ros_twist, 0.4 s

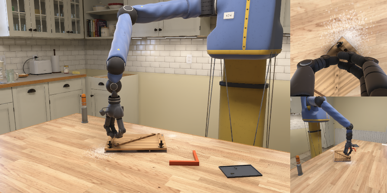R 850 -404 72, -1 0 -100, -31 -95 0, 0, tips 0 -10 158, 15 6 159, -15 8 161. Base. Camera 1840 394 523, -83 -52 -19, -53 85 0

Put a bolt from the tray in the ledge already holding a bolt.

twist: {linear: {x: 0.014, y: -0.073, z: -0.012}, angular: {x: -0.01, y: 0.00, z: 0.43}}
gripper: {position: 0.000}
thumb: {thumb_x: 0.000, thumb_y: 0.000, thumb_z: 0.000}
index: {index_x: 0.000, index_y: 0.000, index_z: 0.000}
middle: {middle_x: 0.000, middle_y: 0.000, middle_z: 0.000}
cmd_vel: {linear: {x: 0.000, y: 0.000}, angular: {z: 0.000}}
